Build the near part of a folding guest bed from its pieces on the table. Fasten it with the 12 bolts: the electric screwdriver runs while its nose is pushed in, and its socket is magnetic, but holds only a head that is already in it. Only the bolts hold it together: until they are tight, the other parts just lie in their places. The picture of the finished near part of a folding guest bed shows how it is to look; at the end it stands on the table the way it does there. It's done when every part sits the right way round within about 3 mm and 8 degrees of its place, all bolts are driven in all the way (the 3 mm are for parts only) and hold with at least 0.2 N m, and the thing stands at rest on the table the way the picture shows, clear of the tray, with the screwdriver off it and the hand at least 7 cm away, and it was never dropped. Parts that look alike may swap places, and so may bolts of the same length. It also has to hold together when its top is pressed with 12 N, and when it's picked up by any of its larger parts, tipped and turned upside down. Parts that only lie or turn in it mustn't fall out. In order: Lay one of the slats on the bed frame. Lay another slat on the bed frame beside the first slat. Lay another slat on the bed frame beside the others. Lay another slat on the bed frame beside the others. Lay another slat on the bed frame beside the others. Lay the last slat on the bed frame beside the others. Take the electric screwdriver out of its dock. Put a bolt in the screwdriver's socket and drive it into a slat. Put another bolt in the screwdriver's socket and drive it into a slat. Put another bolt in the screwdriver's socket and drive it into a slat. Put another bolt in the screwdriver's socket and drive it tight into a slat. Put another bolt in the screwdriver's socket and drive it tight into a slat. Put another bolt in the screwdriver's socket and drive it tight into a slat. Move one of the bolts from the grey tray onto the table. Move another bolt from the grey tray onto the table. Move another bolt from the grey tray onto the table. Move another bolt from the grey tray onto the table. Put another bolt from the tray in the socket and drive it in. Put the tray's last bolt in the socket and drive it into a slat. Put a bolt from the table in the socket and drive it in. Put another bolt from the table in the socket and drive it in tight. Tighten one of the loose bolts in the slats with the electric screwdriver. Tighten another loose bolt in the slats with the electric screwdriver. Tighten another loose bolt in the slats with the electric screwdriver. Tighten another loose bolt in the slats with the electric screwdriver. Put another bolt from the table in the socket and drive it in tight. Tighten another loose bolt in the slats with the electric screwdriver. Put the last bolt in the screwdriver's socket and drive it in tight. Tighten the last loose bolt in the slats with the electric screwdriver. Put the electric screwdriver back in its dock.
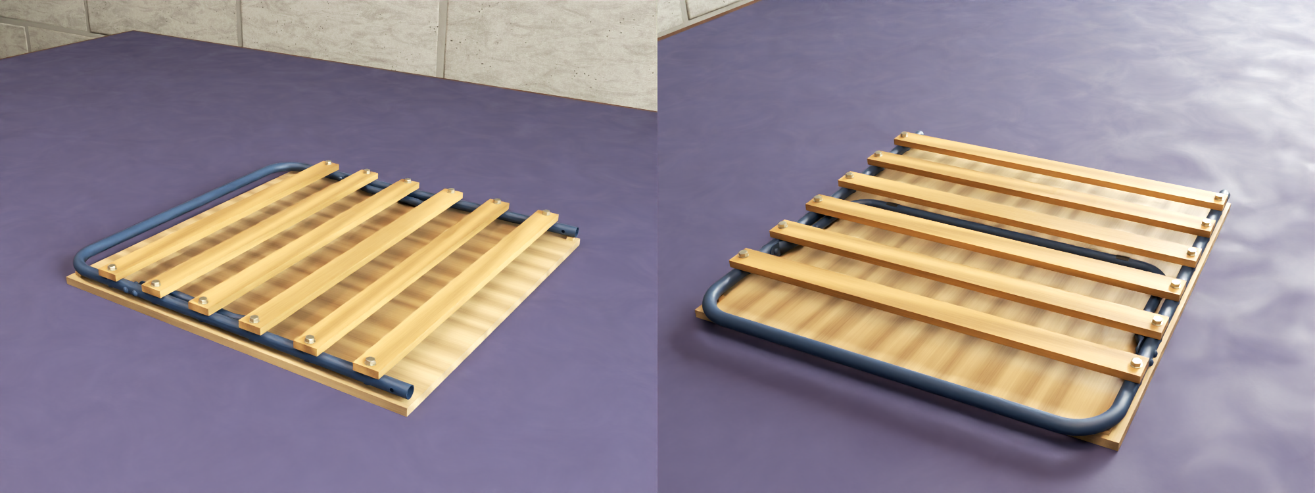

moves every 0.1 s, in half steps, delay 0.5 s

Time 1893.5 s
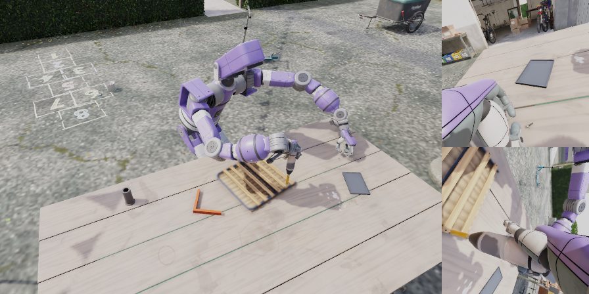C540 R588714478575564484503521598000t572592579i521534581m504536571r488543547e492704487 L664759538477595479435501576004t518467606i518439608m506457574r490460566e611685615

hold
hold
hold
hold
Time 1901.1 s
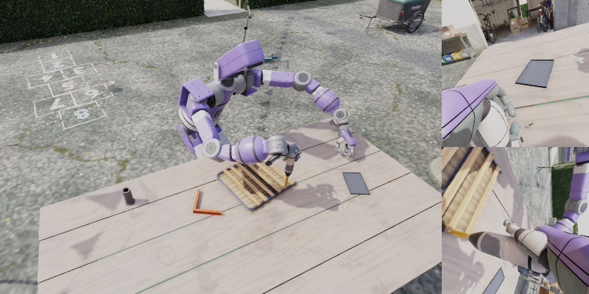C540 R587716477575564484503521598000t572592579i521534581m504536571r488543547e491705487 L664759538477595479435501576004t518467606i518439608m506457574r490460566e611685615

R498500501
hold
R500502500
hold
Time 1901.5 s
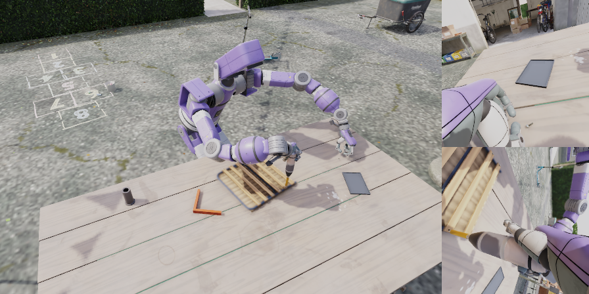C540 R587716478576564484503521598000t572592579i521534581m504536571r488543547e491706487 L664759538477595479435501576004t518467606i518439608m506457574r490460566e611685615

R498498501
hold
hold
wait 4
R499498498
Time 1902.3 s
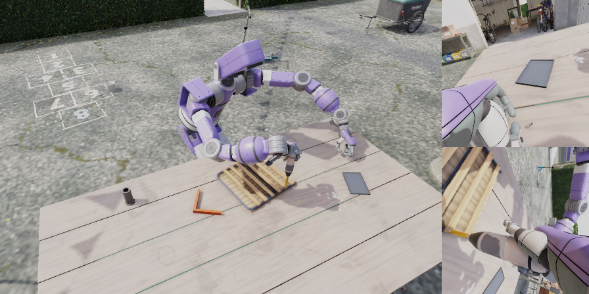C540 R587716478575564484503521598000t572592579i521534581m505536571r488543547e491706487 L664759538477595479435501576004t518467606i518439608m506457574r490460566e611685615

R499500498
R500500500
R501500502
R501500502
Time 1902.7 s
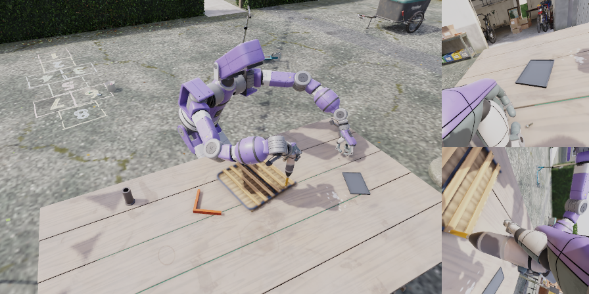C540 R587716478576564484503521598000t572592579i521534581m505536571r488543547e491706487 L664759538477595479435501576004t518467606i518439608m506457574r490460566e611685615

R501500502
hold
R503500501
hold
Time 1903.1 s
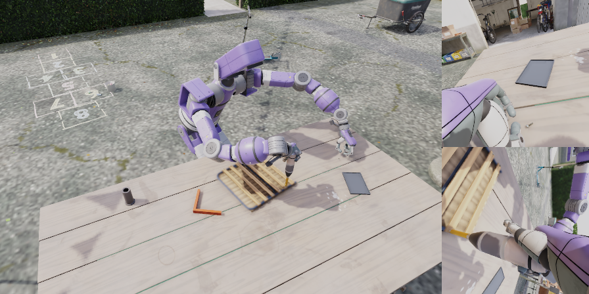C540 R587717478575564484503521598000t572592578i521534581m505536571r488543547e491706487 L664759538477595479435501576004t518467606i518439608m506457574r490460566e611685615

R501500502
R498500501
R498502501
hold
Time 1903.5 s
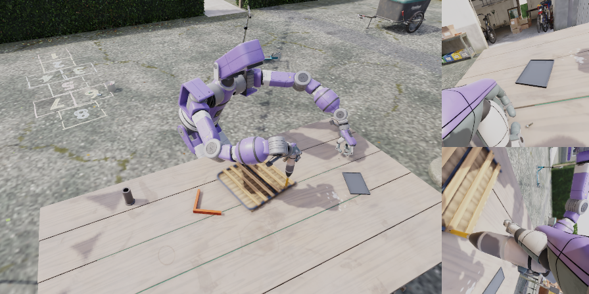C540 R588717478575564484503521598000t572592578i521534581m505536571r488543547e491706487 L664759538477595479435501576004t518467606i518439608m506457574r490460566e611685615

R497500499
R497500499
R500502500
hold
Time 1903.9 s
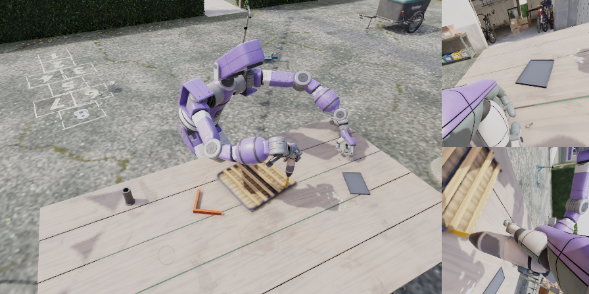C540 R588718478575564484503521598000t572592578i521534581m505536571r488543547e491706487 L664759538477595479435501576004t518467606i518439608m506457574r490460566e611685615

R500498500
hold
hold
hold
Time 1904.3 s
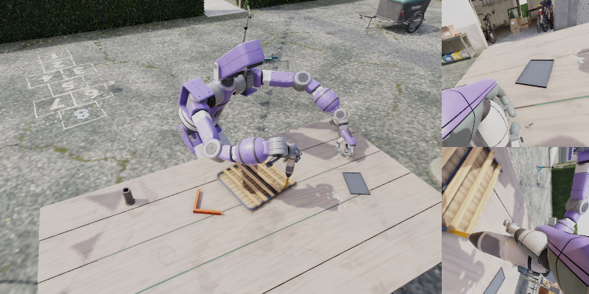C540 R588718478576564484503521598000t572592578i521534581m504536571r488543547e491706487 L664759538477595479435501576004t518467606i518439608m506457574r490460566e611685615

hold
hold
hold
hold
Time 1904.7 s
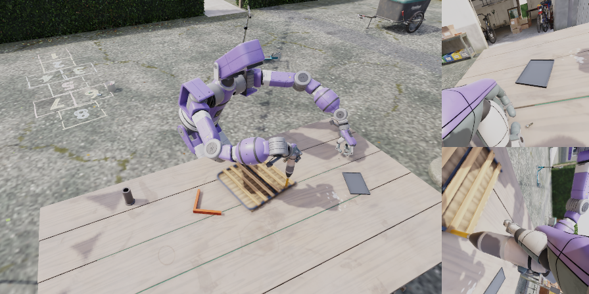C540 R588718478575564484503521598000t572592578i521534581m505536571r488543547e491706487 L664759538477595479435501576004t518467606i518439608m506457574r490460566e611685615

hold
hold
hold
hold
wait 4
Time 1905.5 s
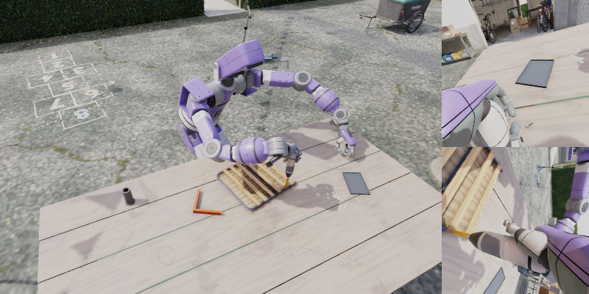C540 R588718478575564484503521598000t572592578i521534581m505536571r488543547e491706487 L664759538477595479435501576004t518467606i518439608m506457574r490460566e611685615

hold
hold
hold
hold
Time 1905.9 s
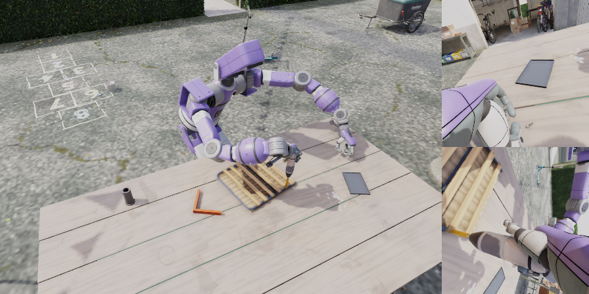C540 R588718478575564484503521598000t572592578i521534581m505536571r488543547e491706487 L664759538477595479435501576004t518467606i518439608m506457574r490460566e611685615

hold
hold
hold
hold
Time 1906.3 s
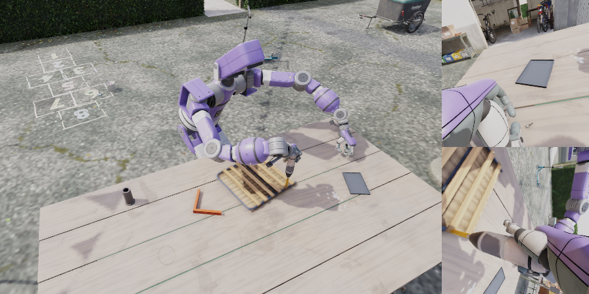C540 R588718478575564484503521598000t572592578i521534581m505536571r488543547e491706487 L664759538477595479435501576004t518467606i518439608m506457574r490460566e611685615

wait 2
R501500502
R502500504
R503500505
hold
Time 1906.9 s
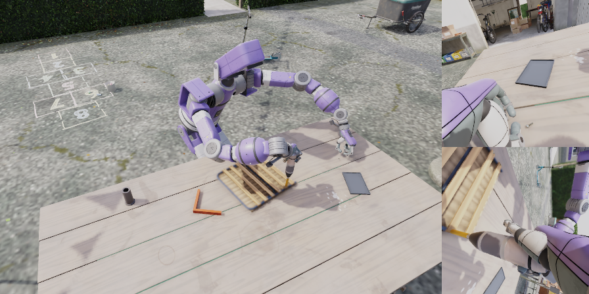C540 R588718478575564484503521598000t572592578i521534581m505536571r488543547e491706487 L664759538477595479435501576004t518467606i518439608m506457574r490460566e611685615

R498500501
R496500497
R497498495
R500498496
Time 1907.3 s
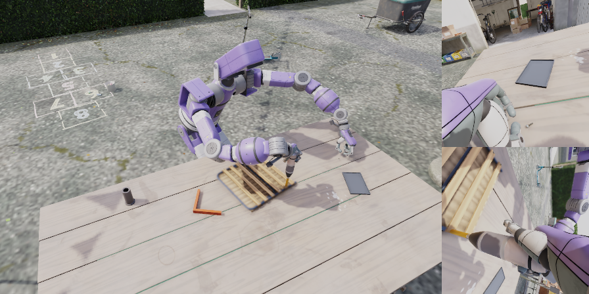C540 R588718478575564484503521598000t572592578i521534581m504536571r488543547e492706487 L664759538477595479435501576004t518467606i518439608m506457574r490460566e611685615

R504500500
R504500503
R501498506
R498498505
